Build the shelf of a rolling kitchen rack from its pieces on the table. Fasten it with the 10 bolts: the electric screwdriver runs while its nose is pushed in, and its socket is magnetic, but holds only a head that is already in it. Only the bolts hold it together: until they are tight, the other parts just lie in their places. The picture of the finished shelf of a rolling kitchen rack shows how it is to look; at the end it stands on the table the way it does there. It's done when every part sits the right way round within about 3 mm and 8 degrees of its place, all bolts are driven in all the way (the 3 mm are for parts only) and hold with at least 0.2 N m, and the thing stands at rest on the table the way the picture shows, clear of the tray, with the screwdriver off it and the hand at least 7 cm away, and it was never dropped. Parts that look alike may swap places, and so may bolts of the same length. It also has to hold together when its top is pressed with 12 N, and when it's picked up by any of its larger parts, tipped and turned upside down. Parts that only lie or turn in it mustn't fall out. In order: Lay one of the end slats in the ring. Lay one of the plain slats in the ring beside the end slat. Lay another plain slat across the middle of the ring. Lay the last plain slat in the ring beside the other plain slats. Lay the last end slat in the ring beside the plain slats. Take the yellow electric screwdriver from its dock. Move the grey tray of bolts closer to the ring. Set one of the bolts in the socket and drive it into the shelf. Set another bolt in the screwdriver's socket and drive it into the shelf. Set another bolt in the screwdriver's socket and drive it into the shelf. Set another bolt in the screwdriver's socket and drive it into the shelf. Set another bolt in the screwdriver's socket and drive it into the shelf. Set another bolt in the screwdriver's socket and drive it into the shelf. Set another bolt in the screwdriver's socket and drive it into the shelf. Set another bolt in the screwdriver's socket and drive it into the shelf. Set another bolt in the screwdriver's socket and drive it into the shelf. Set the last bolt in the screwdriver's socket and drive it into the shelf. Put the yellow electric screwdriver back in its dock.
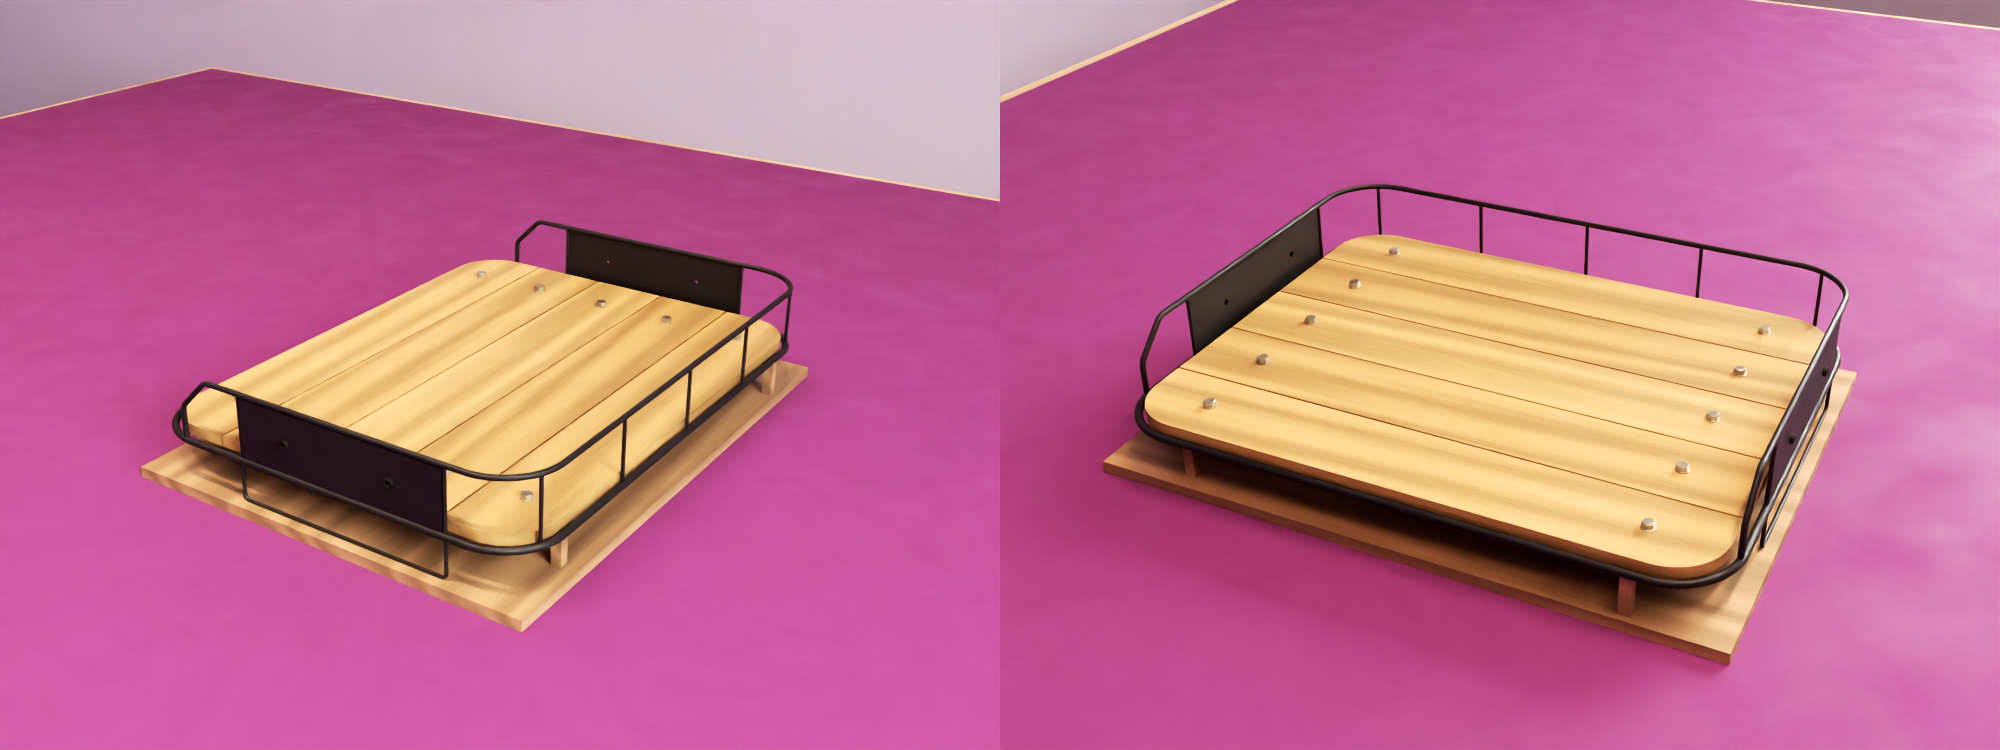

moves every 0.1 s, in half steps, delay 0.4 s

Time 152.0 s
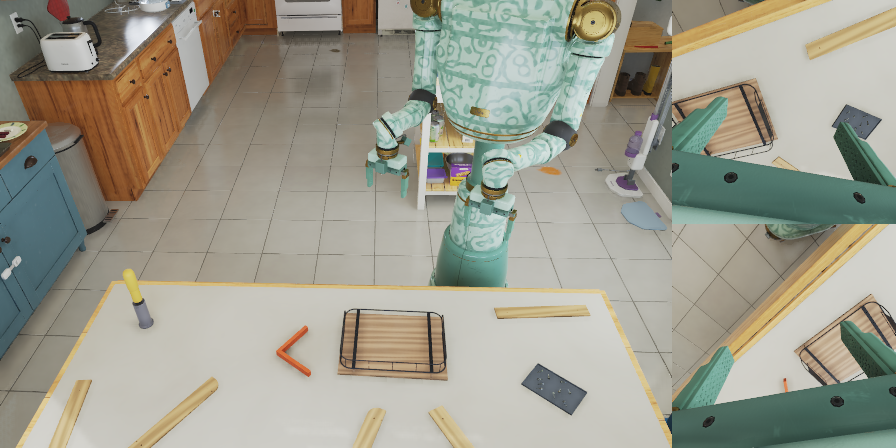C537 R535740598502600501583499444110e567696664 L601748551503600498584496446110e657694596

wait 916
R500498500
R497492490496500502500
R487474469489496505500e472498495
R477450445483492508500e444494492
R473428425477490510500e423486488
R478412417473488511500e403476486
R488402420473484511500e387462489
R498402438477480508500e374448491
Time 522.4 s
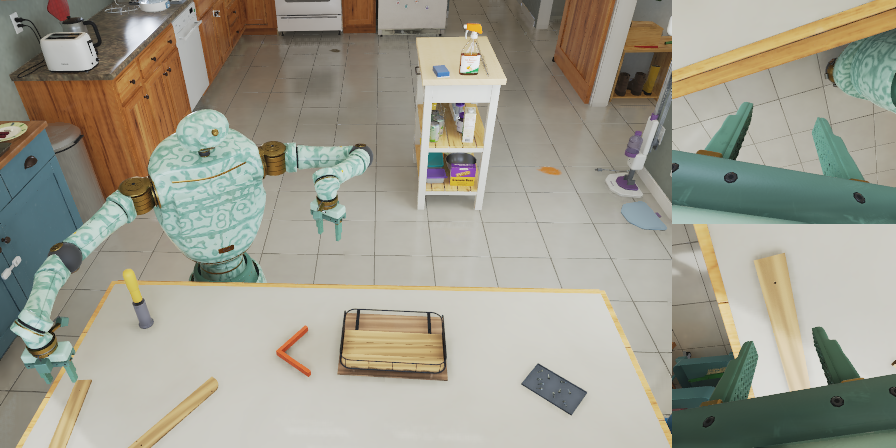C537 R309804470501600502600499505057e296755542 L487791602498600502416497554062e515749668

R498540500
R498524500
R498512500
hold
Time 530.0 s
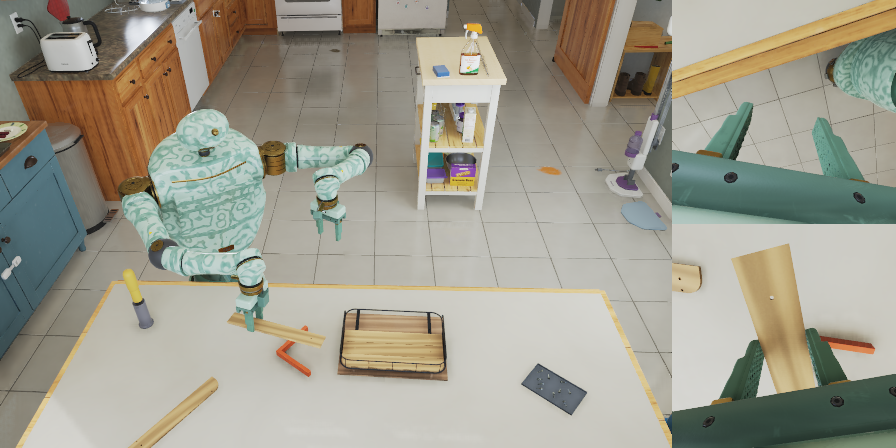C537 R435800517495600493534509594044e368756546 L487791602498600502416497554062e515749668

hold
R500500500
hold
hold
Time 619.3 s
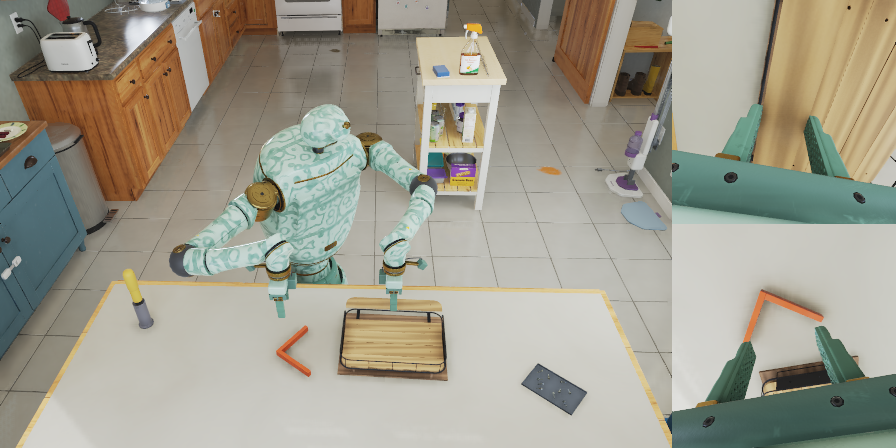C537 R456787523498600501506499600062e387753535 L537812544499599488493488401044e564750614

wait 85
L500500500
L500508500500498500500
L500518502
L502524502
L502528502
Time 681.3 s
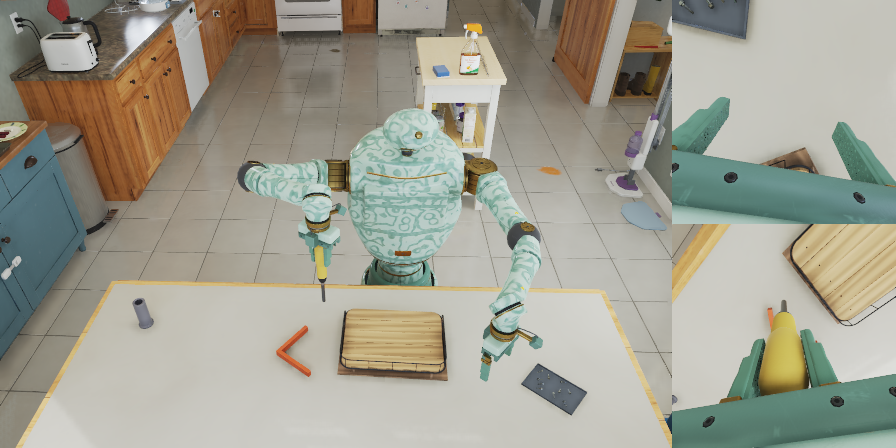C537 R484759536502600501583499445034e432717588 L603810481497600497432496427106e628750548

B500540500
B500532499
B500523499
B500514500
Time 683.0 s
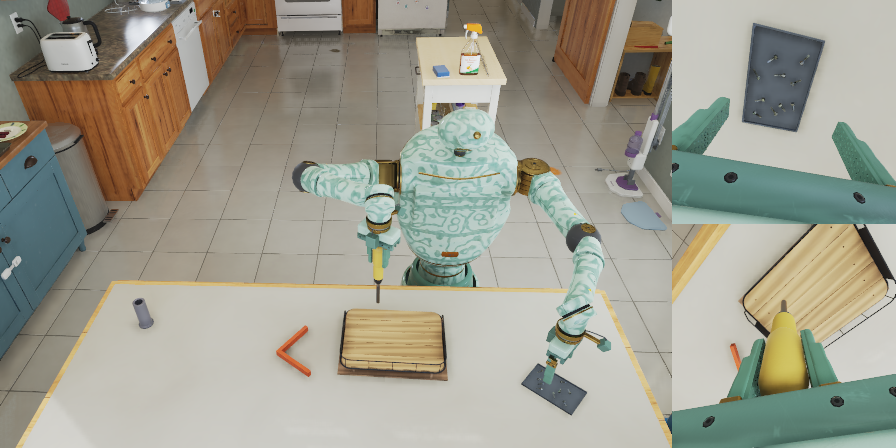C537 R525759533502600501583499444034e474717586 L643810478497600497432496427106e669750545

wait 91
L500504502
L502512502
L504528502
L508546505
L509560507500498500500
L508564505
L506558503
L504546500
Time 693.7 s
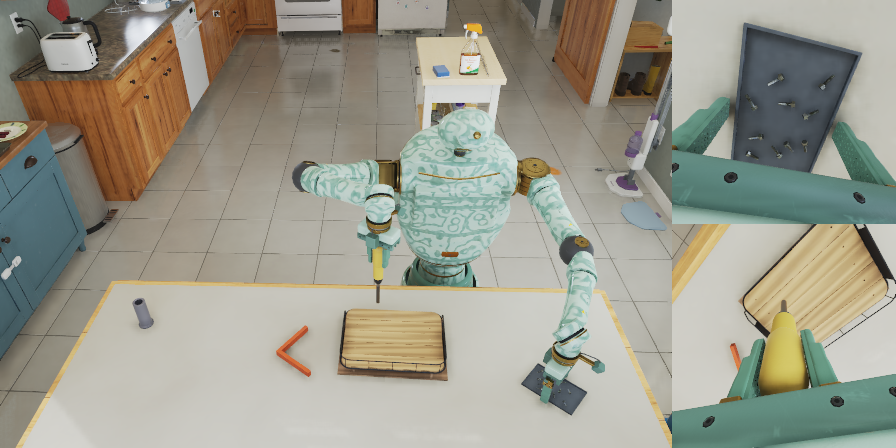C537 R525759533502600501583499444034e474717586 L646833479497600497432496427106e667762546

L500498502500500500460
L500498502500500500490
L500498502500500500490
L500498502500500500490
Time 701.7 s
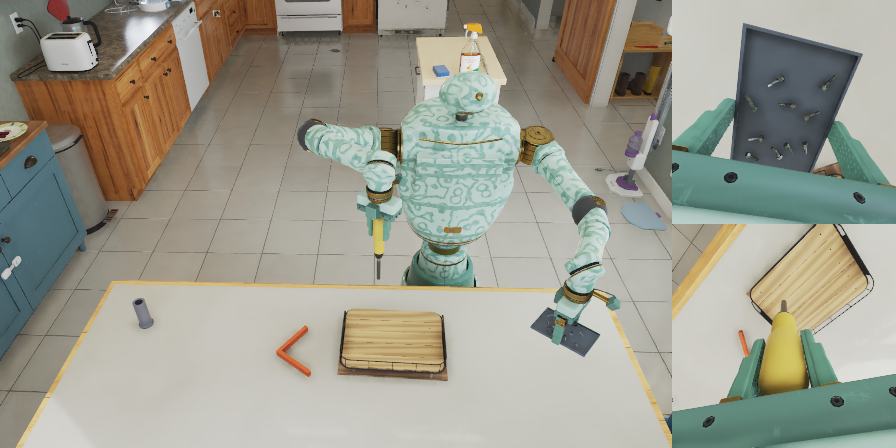C537 R525734533502600501583499445034e479686592 L646785489497600497432496427096e673734555

R593506475498446500500 L459542572
R595508475498446500500 L458546574
R597508476498446500500 L458546574
R597508477500446498500 L457544570e504538520
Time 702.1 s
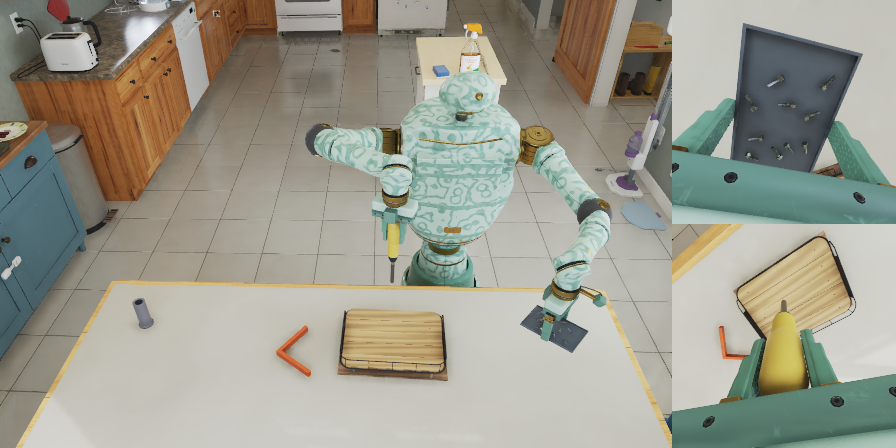C537 R538736530501600502594500466034e486687586 L642791498498600497432496427096e679738558

R597510477500444498500 L455542570
R597512477498444500500 L454540574
R595514475498446500500 L458542580
R589510475498450500500 L458540578
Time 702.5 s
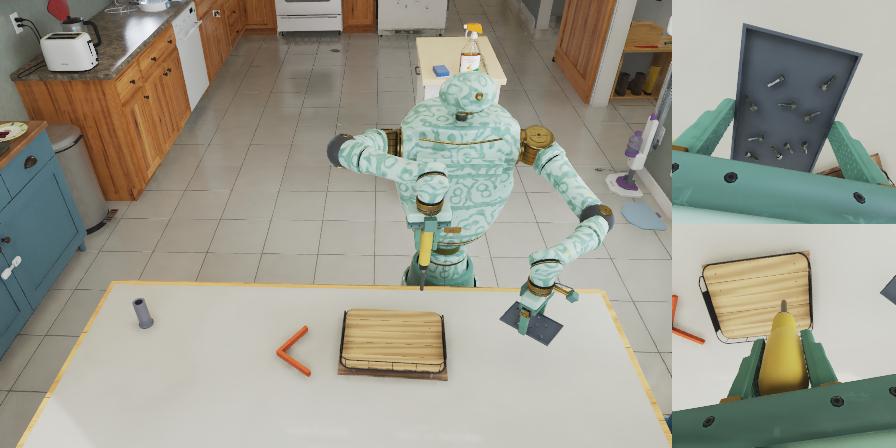C537 R560738524500600502600500507034e501689574 L632803514498600497432496427096e684746562

R578506480498454500500 L456538574
R560502488498466500500 L457536568
R537498492498478500500 L462534559
R517496496 L476528540
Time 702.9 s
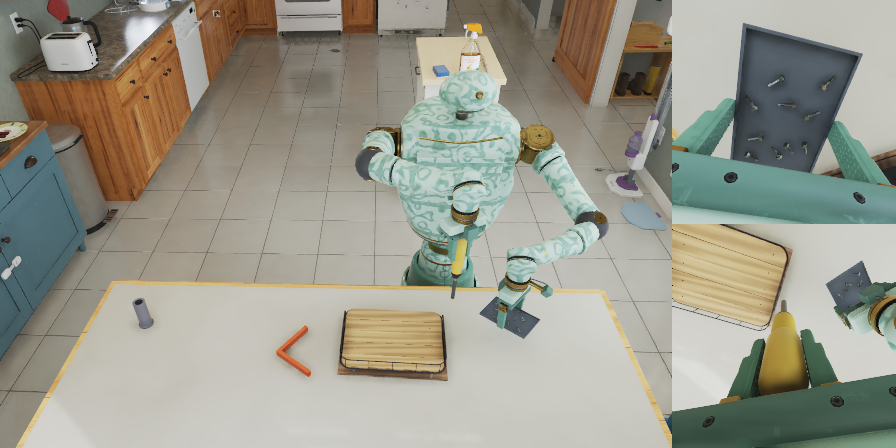C537 R581742520500600503588499547034e520695565 L623814530498600497432496426096e683754566

L490520521
L497506508
L500496504
hold
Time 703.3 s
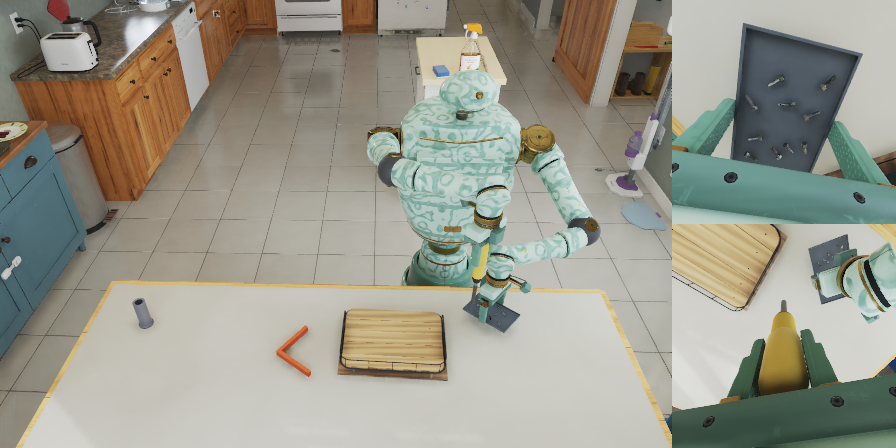C537 R593743517499600502575499566034e535699563 L614823543497600497432496427096e680761569

hold
hold
hold
hold
hold
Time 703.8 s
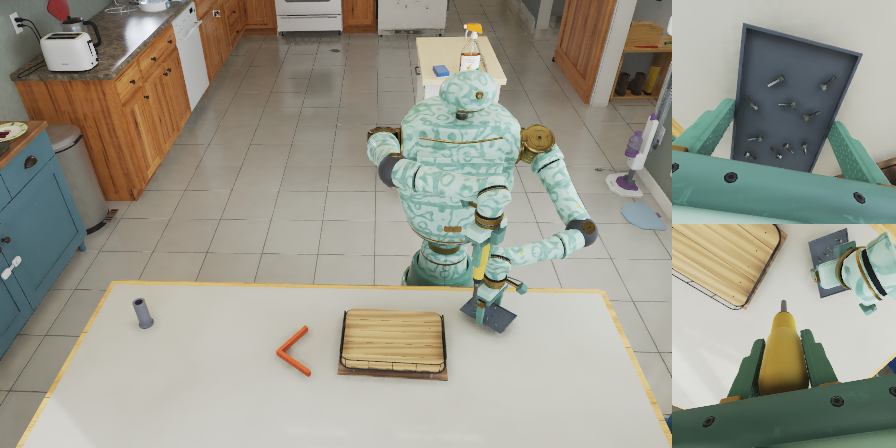C537 R593743517499600502575499566034e536699563 L613826545497600497432496427096e679763570

L500498502
L502508500
L502514500
L500514500
L500512502
L502508500
L502502500
L500498502
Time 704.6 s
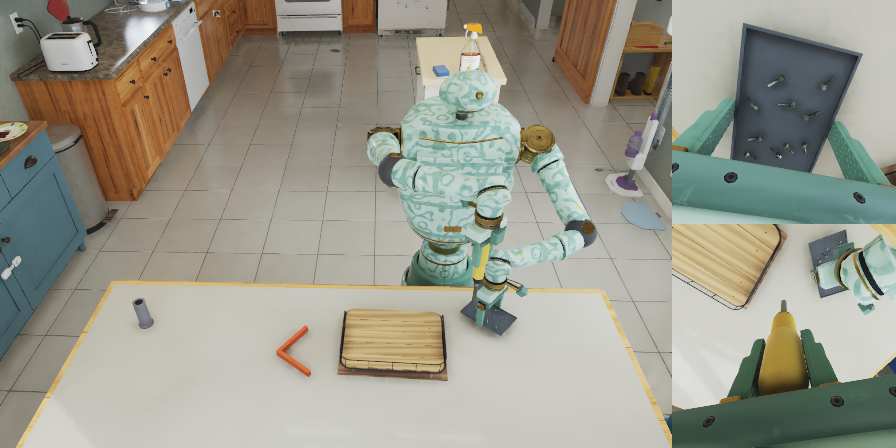C537 R593743517499600502575499566034e536699563 L614829545497600497432496427096e679764571

L500494502
hold
hold
hold
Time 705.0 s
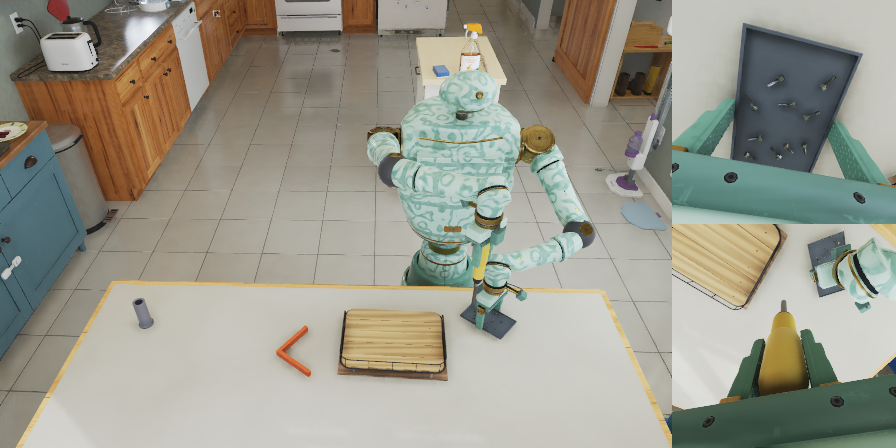C537 R593743517499600502575499566034e536699563 L614832544497600498432496427096e679766572

hold
hold
L500498502498500500514
L500498502498500500510
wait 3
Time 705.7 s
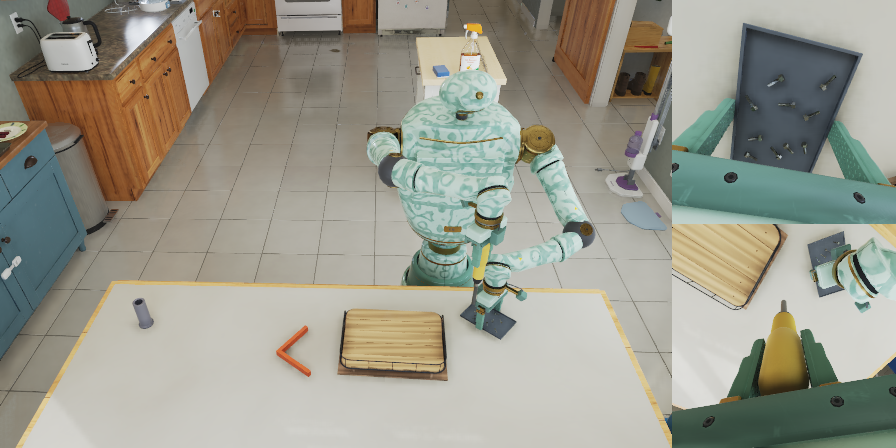C537 R593743517499600502575499566034e536699563 L614832544497600497432496427096e679766572

hold
hold
hold
hold
hold
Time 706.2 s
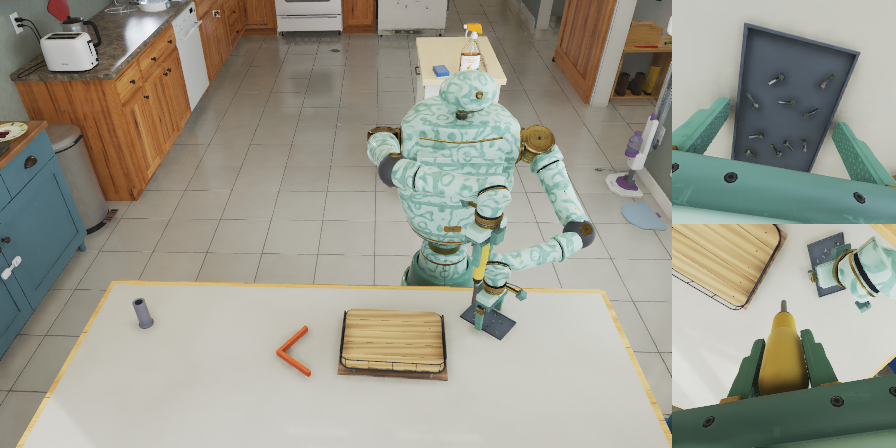C537 R593743517499600502575499566034e536699563 L614832544497600497432496427106e679766572

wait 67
L500494502
L498486502500500500495
L500472502500502500500
L504456504500506500471
L512458503500518500500
L518476500500534500471
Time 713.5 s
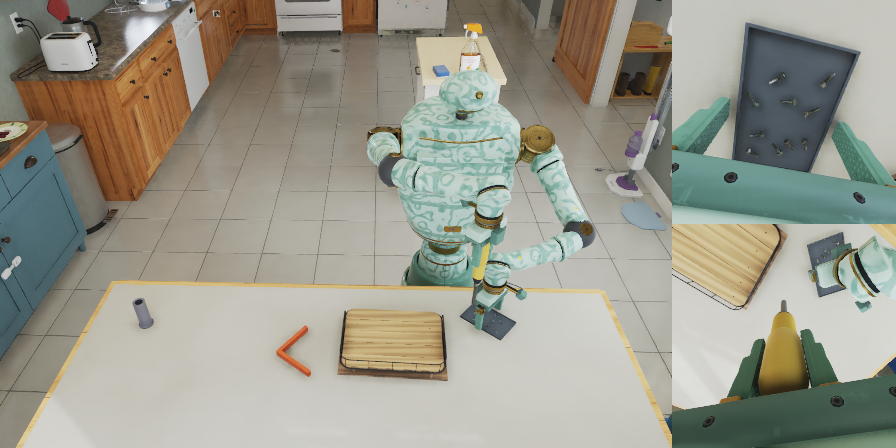C537 R593743517499600502575499566034e536699563 L614831545497600497432496427106e679766572

L522494496500544500500
L522504496500546500472
L522508496502546500500
L522508498502546498494
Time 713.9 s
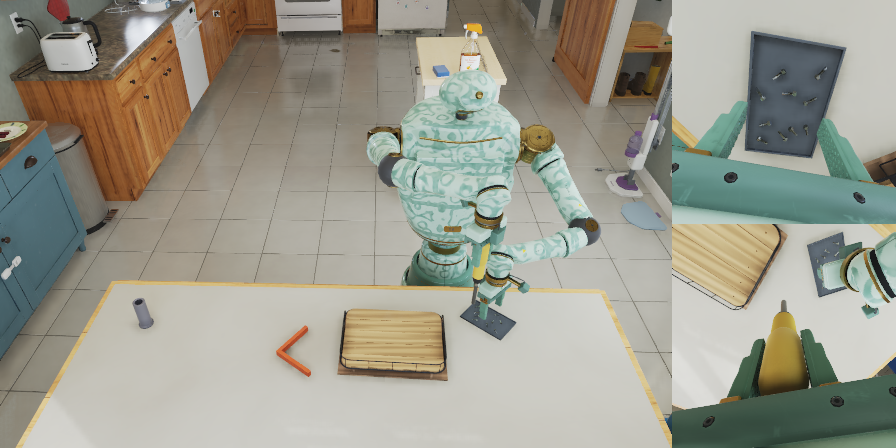C537 R593743517499600502575499566034e536699563 L616823545497600497425495434058e681762570

L518510500500536500500
L510516499500520500500
L504514498500508500500
R500496502
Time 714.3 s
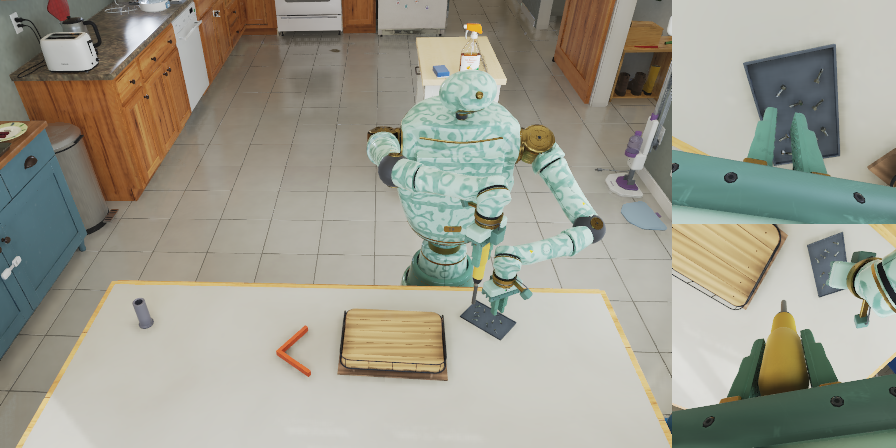C537 R593743517499600502575499566034e536699563 L620824543496600499408496460016e685761571

hold
L500498502
hold
hold
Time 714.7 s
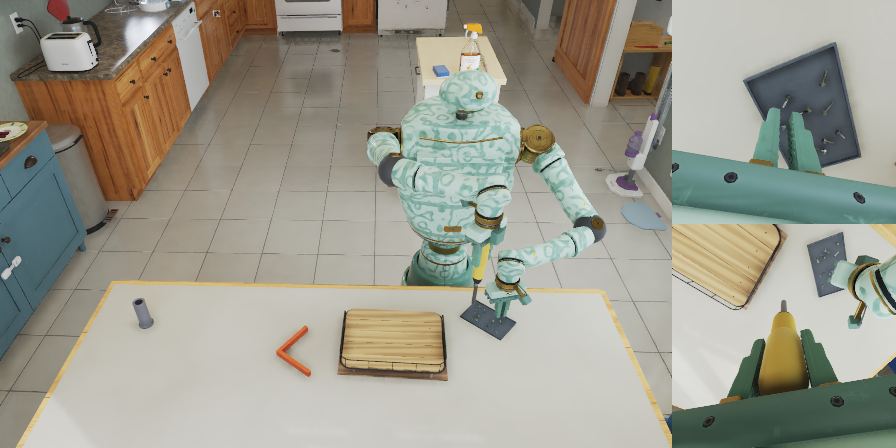C537 R593743517499600502575499566034e536699563 L623827542496600500402496478010e687762573

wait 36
L500506500500502500500
L500512498500502498500
L500516500500502498500
L502516500
L502514500498502500500
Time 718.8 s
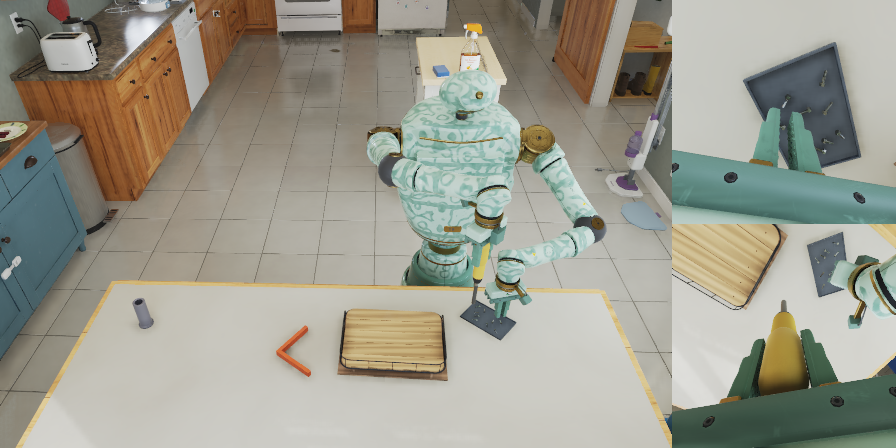C537 R593742517499600502575499566034e536699563 L623827542496600500402496478010e687762573

L500510500
hold
L500500500
L502500500500500500497
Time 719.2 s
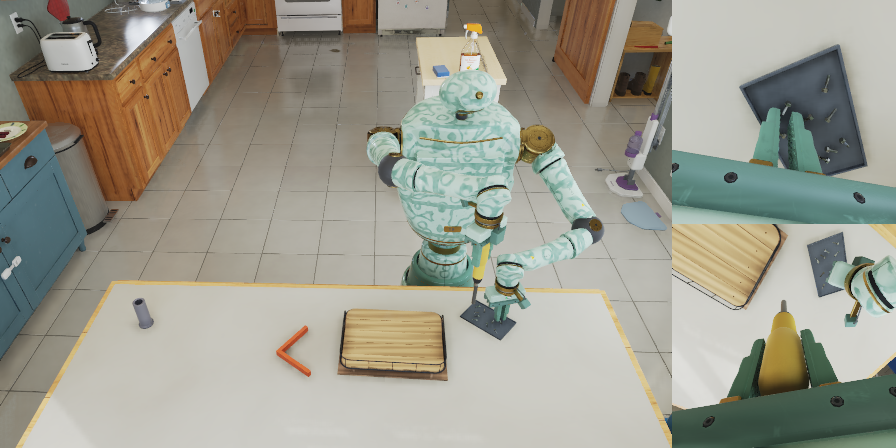C537 R593742517499600502575499566034e536699563 L623831542497600500402497480010e686764574

L502498502500500500504
L500498502
hold
hold
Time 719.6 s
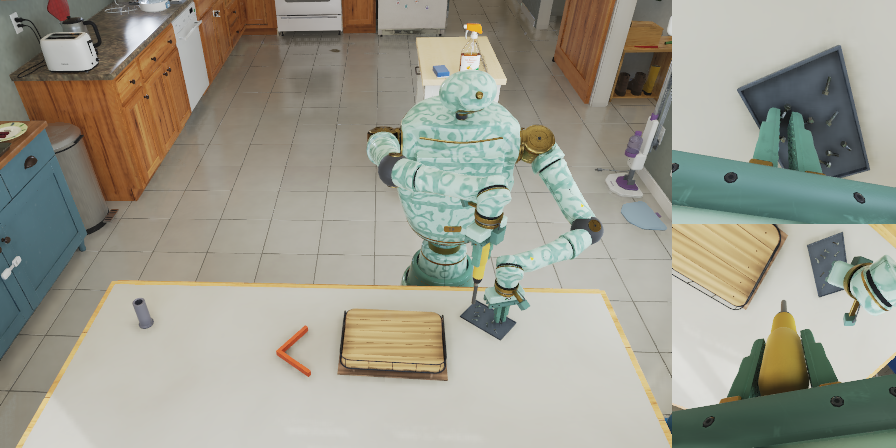C537 R593742517499600502575499566034e536699563 L623832542497600499402497480010e685765574

L501498494
L503498488
hold
hold
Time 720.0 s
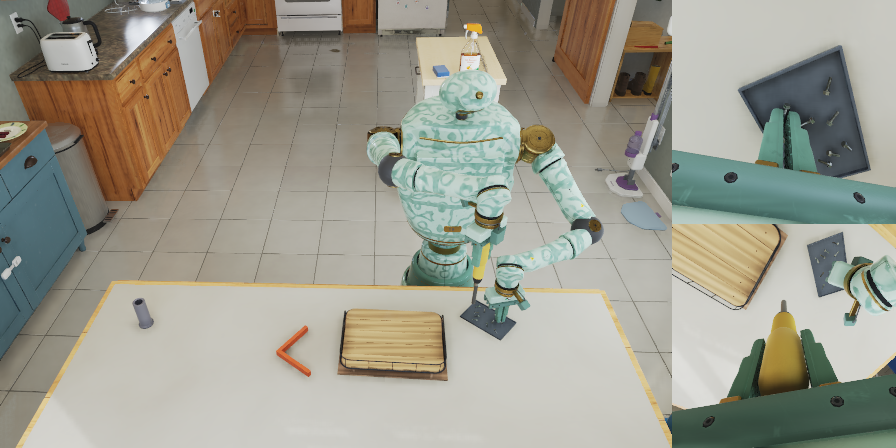C537 R593742517499600502575499566034e536699563 L623832542497600499402497480004e685765574

hold
hold
hold
hold
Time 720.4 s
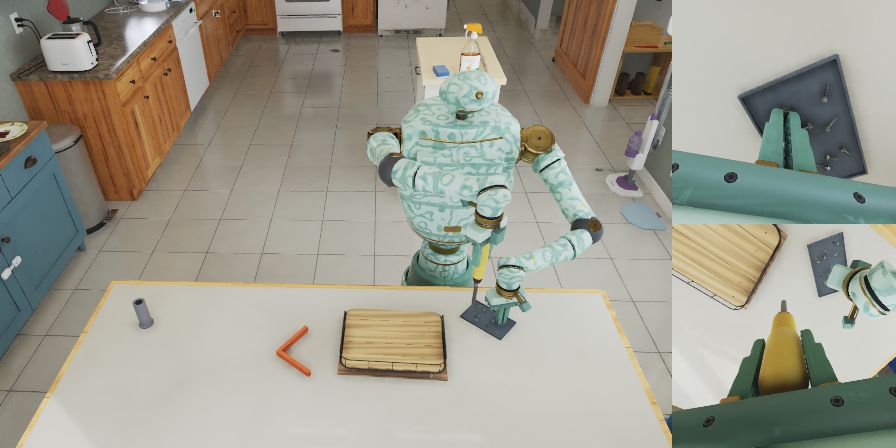C537 R593742517499600502575499566034e536699563 L623832540497600499402497480004e685764574

hold
hold
hold
L500500502
L500502502
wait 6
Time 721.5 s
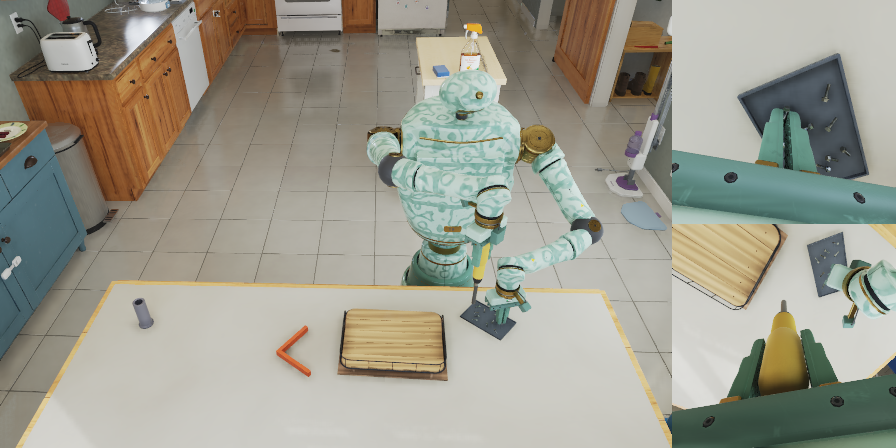C537 R593742517499600502575499566034e536699563 L623832540497600499402497480004e685765574

hold
hold
L502498500500500500497
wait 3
L498494502
L498482502500500500504
L492466495492502503500
L481448486477508510500
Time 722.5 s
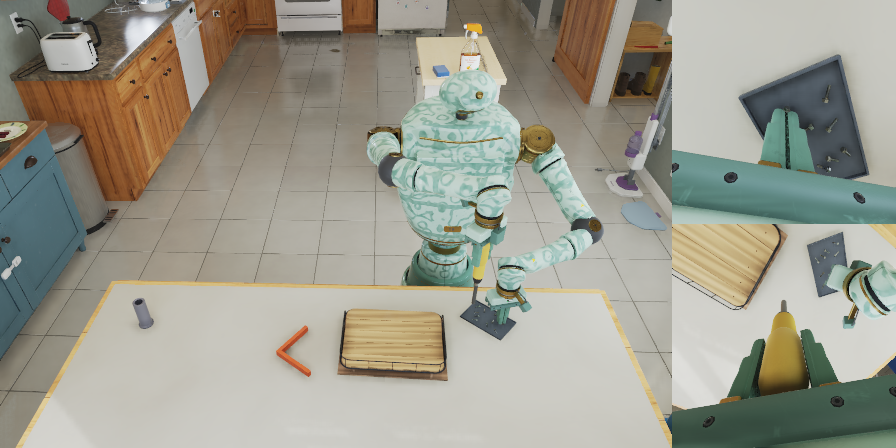C537 R593742517499600502575499566034e536699563 L624832540497600499402497480001e685764574

L469444473456516514500
L456454461436522516504
L444466454422524516500
L441468450416524514500
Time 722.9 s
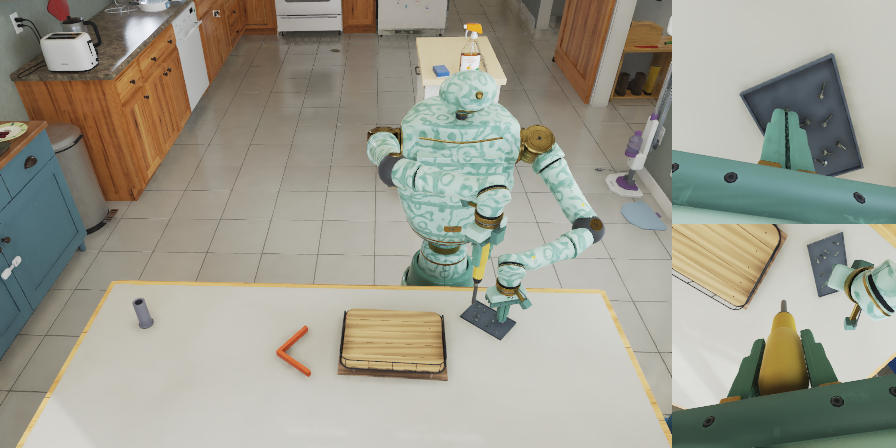C537 R593743517499600502575499566034e536699563 L623829540496600497402495481001e686763573

L440464452412522511500
L440460454411520509500
L442460458411516505500
L445460462415512504500
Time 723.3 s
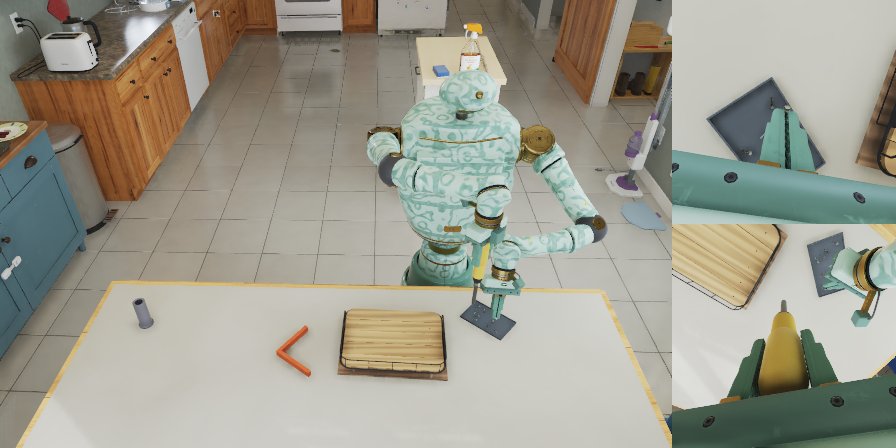C537 R593742517499600502575499566034e536699563 L613818530482588456402481501002e689765577

L452466473427510503500
L465476484450506501500
L481486492472502499500
L492494497488502499500
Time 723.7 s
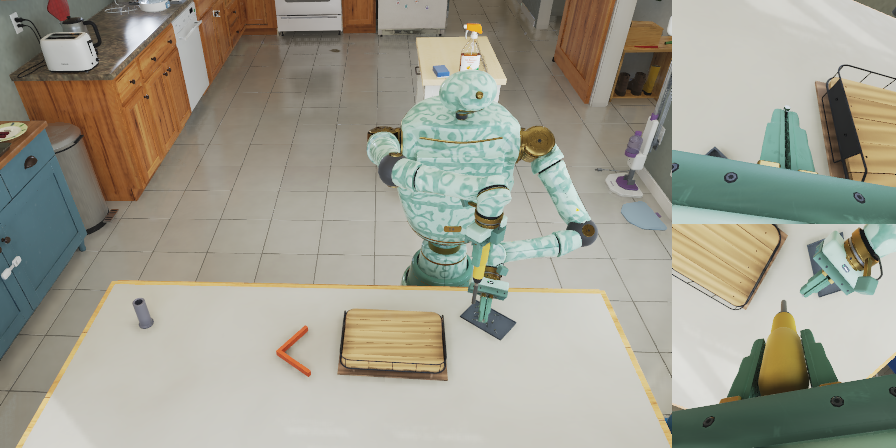C537 R593742517499600502575499566034e536699563 L600808517469543415405485527002e685774582

L498498502496502500500
hold
hold
hold
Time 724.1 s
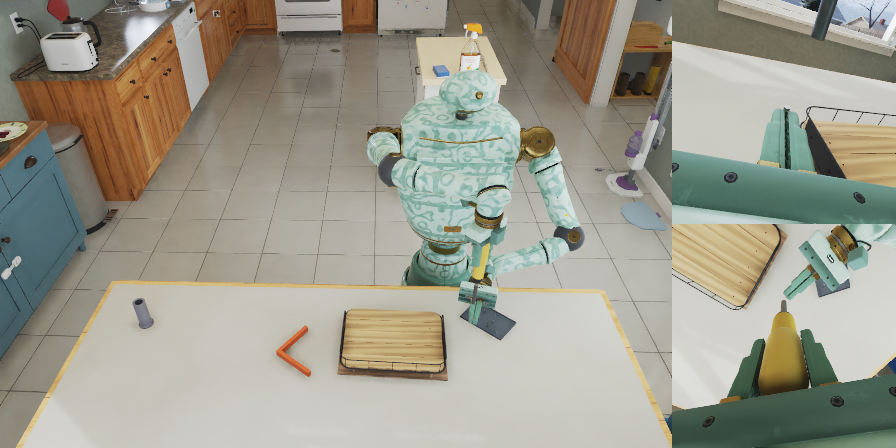C537 R593742517499600502575499566034e536699563 L592801513465507407406497535002e677778583

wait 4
R500502502
R502508502
R502520502
R504530504
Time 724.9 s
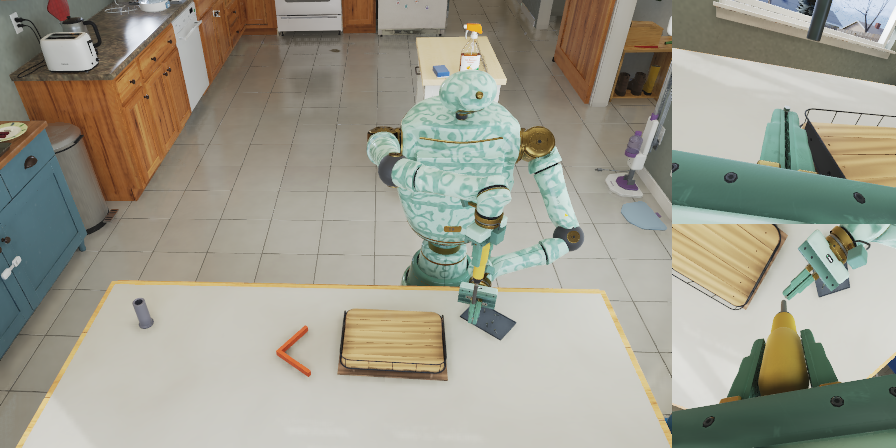C537 R593742517499600502575499566034e536699563 L592801513464506407407498536002e677778583

R504528504
R504520504
R502508502500500498500
hold
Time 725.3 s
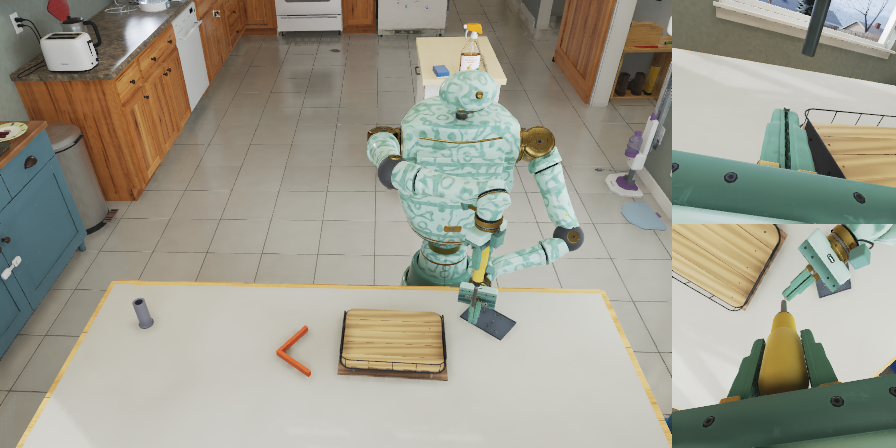C537 R593746517499600502575499566034e536701562 L592801513464506407407498536002e677778583

hold
hold
hold
hold
